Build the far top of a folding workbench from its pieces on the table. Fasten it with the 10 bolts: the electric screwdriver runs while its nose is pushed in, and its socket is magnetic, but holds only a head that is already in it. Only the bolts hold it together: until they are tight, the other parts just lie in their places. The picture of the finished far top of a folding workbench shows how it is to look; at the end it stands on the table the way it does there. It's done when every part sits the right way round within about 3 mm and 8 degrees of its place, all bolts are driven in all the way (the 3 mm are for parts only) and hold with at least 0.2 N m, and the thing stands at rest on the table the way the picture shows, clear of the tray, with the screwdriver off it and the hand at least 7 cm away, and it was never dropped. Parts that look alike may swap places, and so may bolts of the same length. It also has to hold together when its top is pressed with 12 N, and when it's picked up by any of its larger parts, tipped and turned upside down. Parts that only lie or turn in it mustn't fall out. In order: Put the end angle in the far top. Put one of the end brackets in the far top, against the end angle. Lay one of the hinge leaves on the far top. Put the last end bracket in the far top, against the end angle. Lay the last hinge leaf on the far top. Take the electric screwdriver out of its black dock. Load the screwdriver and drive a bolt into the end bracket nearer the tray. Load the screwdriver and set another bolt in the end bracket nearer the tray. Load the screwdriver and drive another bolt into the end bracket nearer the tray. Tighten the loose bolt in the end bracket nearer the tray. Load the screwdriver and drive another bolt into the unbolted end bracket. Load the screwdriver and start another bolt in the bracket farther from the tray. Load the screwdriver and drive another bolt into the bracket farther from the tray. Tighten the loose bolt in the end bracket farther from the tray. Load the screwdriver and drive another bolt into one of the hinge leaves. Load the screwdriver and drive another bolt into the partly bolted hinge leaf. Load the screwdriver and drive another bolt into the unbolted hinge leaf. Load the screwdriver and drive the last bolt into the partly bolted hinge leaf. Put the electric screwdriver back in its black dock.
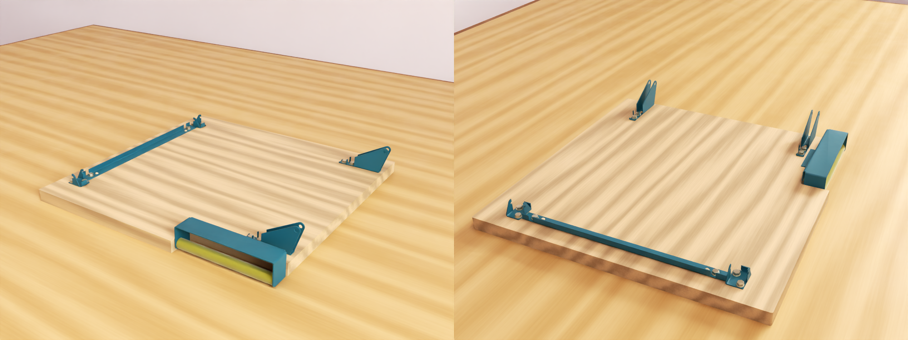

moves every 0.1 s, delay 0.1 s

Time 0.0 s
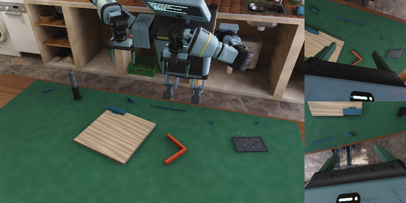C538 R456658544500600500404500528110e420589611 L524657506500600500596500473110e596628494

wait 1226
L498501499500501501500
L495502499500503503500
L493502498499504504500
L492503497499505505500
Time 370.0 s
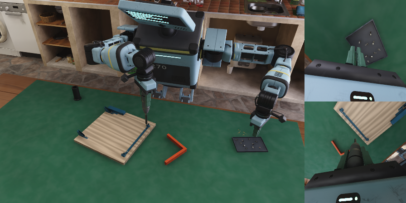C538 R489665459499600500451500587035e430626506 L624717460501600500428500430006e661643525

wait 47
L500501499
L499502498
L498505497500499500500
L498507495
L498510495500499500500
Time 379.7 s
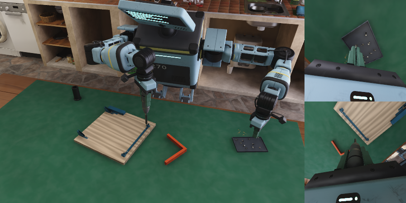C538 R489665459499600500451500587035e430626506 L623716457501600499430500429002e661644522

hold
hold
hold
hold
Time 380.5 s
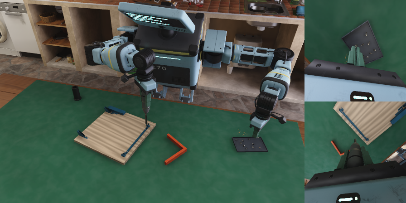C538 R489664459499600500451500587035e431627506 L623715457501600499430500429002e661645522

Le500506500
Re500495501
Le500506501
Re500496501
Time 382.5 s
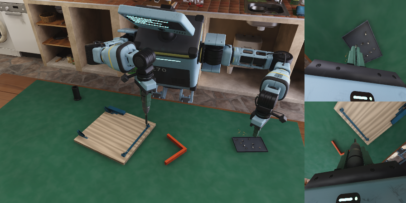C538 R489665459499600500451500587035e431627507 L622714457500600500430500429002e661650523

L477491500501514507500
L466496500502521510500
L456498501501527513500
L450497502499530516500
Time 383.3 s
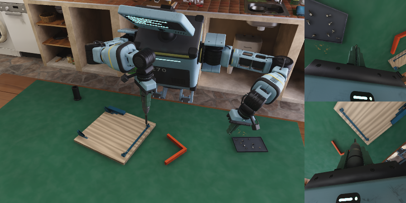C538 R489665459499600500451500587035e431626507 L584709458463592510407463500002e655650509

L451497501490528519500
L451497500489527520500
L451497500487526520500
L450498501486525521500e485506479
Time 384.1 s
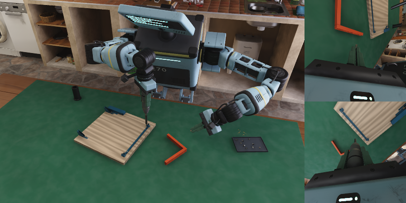C538 R489665459499600500451500587035e431626507 L539706458426564521473443577002e642658491

L448497500479518523500
L448496499478516523500
L449495499477515523500e471528485
L451495500477513523500
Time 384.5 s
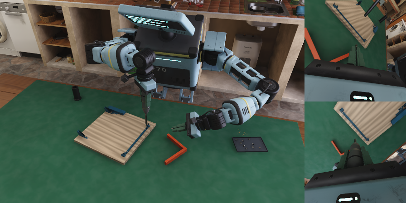C538 R489665459499600500451500587035e431626507 L518704458415546524507465593002e633667484

L453497500479510520500
L456501501483507516500
L465504503490504510500
L474506505496501504500
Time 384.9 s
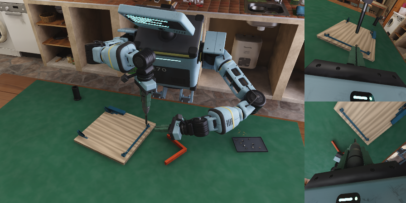C538 R489665459499600500451500587035e431626507 L498704459408529527527497596002e618680480

L483505504
L490503504
L496501501
hold
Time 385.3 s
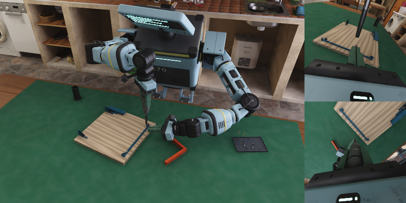C538 R489665459499600500451500587035e431626507 L491706460408528526527499596002e612684478

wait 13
L500500501
hold
hold
hold
hold
hold
hold
hold
hold
hold
hold
R501500500
R501501500
R502504501
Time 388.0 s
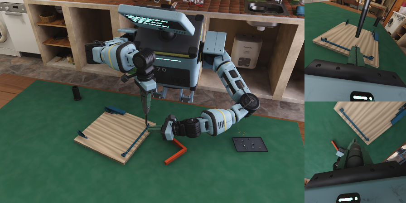C538 R489665459499600500451500587035e431626507 L491706460408528526527499596002e612684478

R503506502
R503507502
R502507502
R501506500
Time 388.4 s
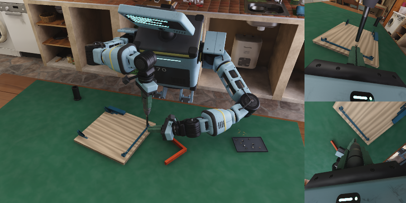C538 R490668460499600500451500587035e431628506 L491706460408528526527499596002e612684478

R500505499 L500499500
R501503499
R501501499
R501501500
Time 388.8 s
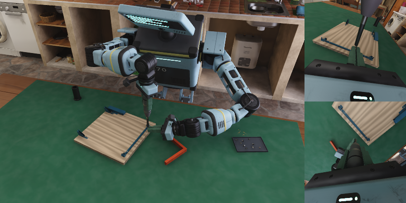C538 R491670460499600500451500587035e431629506 L491706460408528526527499596002e612684478

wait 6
L500499500
hold
hold
hold
hold
R500500501
R499500502
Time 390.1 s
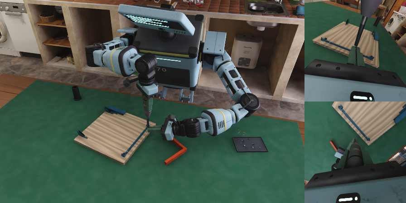C538 R491670460499600500451500587035e431629506 L491706460408528526527499596002e612684478

R499500502500504500500
R500499502501508500500
R500499501501509500500
R501500500500509500500
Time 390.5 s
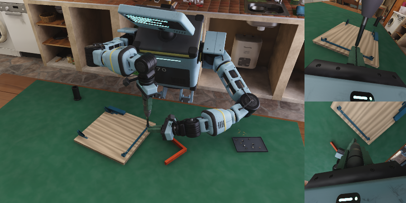C538 R491670460500600500458500591035e430629506 L491706460408528526527499596002e612684478

R501499500500509500500
R500499499500509500500
R500499499500509500500
R500500500500509500500
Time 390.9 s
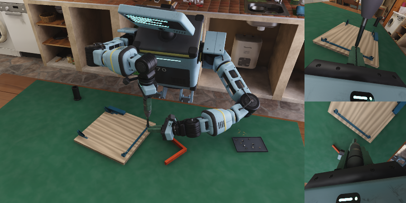C538 R491671460499600500470500595035e431629506 L491706460408528526527499596002e612684478

R500500500500509500500
R500499500500509500500
R500499500500509500500
R500500500499507500500
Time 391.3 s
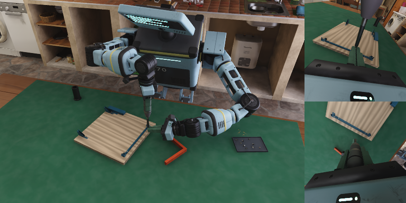C538 R491671460500600501483499599035e431629506 L491706460408528526527499596001e612684478

R500500500499500500500
R500499500500495500500
R500499500500496500500
hold
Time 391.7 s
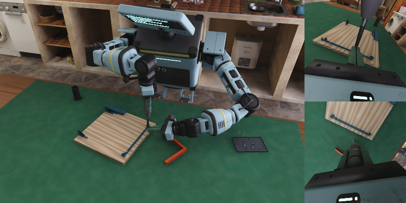C538 R491671460500600501485499599035e431629506 L491706460408528526527499596001e612684478

hold
hold
Re501517496
hold
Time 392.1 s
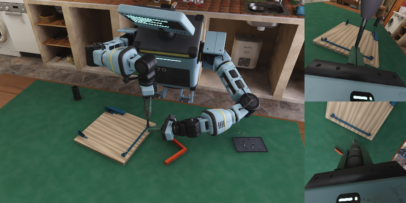C538 R491671460500600501484499599035e431629506 L491706460408528526527499596001e612684478

hold
hold
hold
hold
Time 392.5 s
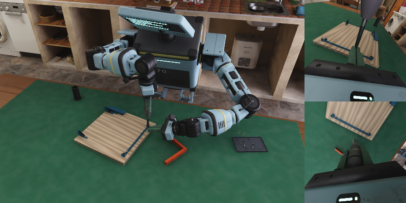C538 R491671460499600501484499599035e431633505 L491705460408528526527499596002e612685477

L500501500500500500515
L500500500500500500507
L500500500
hold
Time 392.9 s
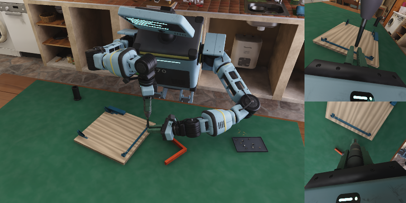C538 R491671460500600500484499599035e431633505 L491706460408528526527499596008e612685478

hold
hold
R500497500
R501494500e501493501
R501491500
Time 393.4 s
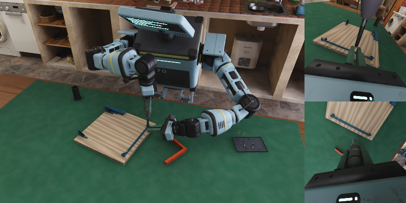C538 R491671460500600500484499599035e431633505 L491706460408528526527499596008e612685478

R500491500e501488503
R500494500
R500495500
hold
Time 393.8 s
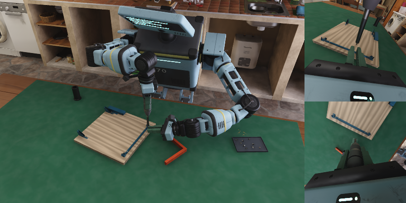C538 R491668460499600501484499599035e431629506 L491706460408528526527499596008e612685478

hold
hold
hold
hold
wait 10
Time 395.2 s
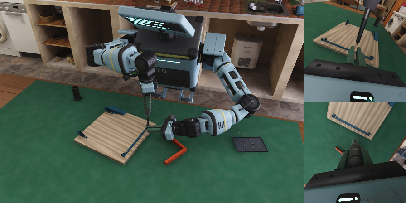C538 R491668460500600500484499599035e431629506 L491706460408528526527499596008e612685478

hold
hold
hold
hold
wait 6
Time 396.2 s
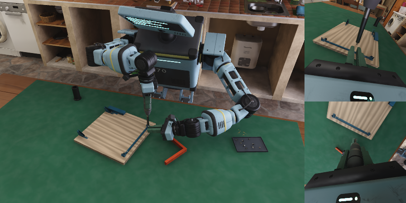C538 R491668460500600500484499599035e431629506 L491706460408528526527499596008e612685478

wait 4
R500499501 L499500501500500500493
R499501505500501500500 L496501501498501498500
R497505510500504500500 L491502501496503495500
R496510517500508500500 L482504503494506491500
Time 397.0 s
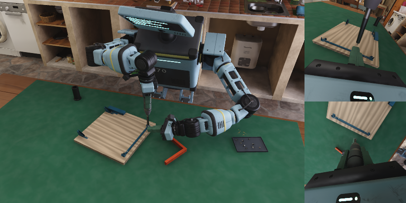C538 R491668461499600500485500599035e431629506 L491706460408529526528500596000e611684477

R495514523500511500500 L475506505492510488500
R494516528500512500500e480503509 L469508506490513485500
R495516528500512500500 L465510507489516483500
R496515522500509500500 L463509506489518482500
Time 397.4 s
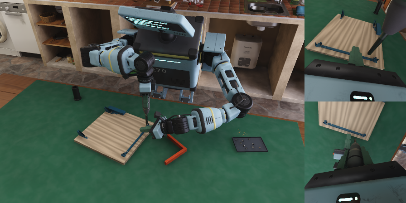C538 R489674470499600500500500600035e423631509 L480709462419548535542505591000e597677469

R497513514501505500500 L465508505491518483500
R499510507 L470508505493516486500
R500507502500501500500 L478509505495513490500
R500503500 L487510504497508494500
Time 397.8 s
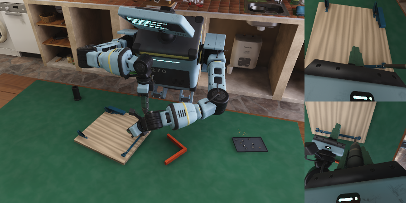C538 R487680477499600501509499600035e419633511 L465713465445570545565503576000e567668467

L493511502499504497500
L497510500
L499508500
L500505500
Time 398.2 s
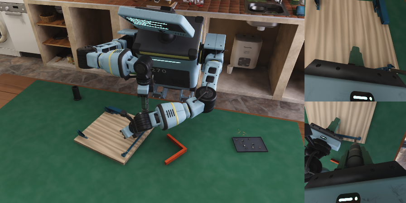C538 R487682477499600500510500600035e419634511 L461717466453574548572500570000e557668469

L500503501
L500503502
L500503502
L500503501
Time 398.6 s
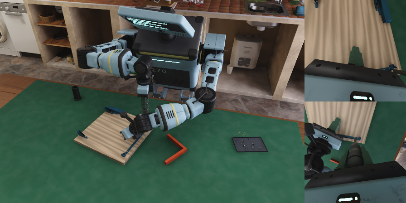C538 R487681477499600500510500600035e419634511 L461719466453574548571500570000e557669469

L500502500
L500503500
hold
hold
hold
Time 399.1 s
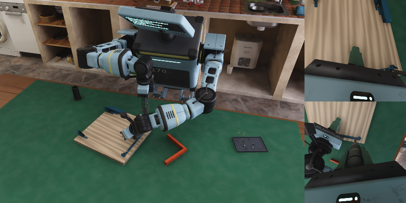C538 R487681477499600500510500600035e419634511 L461719466453574548571500570000e557669469

hold
hold
hold
hold
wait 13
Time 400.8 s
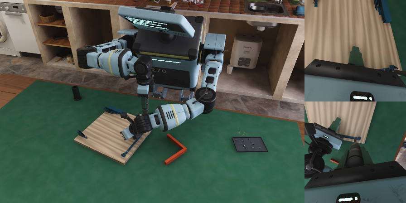C538 R487681477499600500510500600035e419634511 L461719466453574548571500570000e557669469

hold
hold
hold
hold
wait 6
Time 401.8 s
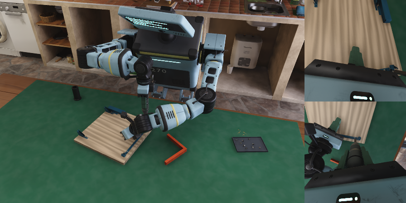C538 R487681477499600500510500600035e419634511 L461719466453574548571500570000e557669469

hold
hold
hold
hold
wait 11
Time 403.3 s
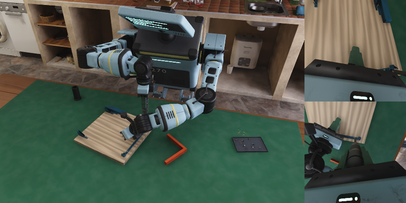C538 R487681477499600500510500600035e419634511 L461719466453574548571500570000e557669469

hold
hold
hold
hold
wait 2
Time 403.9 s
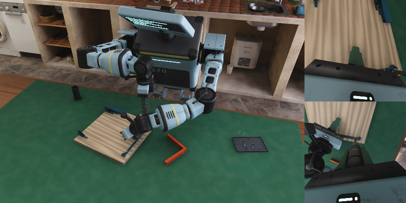C538 R487681477499600500510500600035e419634511 L461719466453574548571500570000e557669469

hold
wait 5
R500500500
R500501500
R501502500
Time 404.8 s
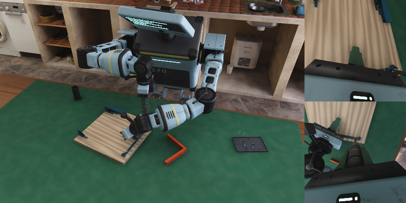C538 R487681477499600500510500600035e419634511 L461719466453574548571500570000e557669469

R501505500
R501507501
R501509501
R501509500
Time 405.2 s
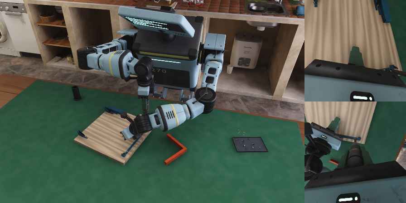C538 R488684478499600500510500600035e419636510 L461719466453574548571500570000e557669469

R500507499
R500504499
R500503500
hold
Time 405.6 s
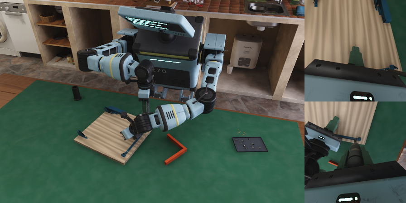C538 R488688477499600500510500600035e419637510 L461719466453574548571500570000e557669469

R500500500
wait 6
R500500500
hold
R499500500
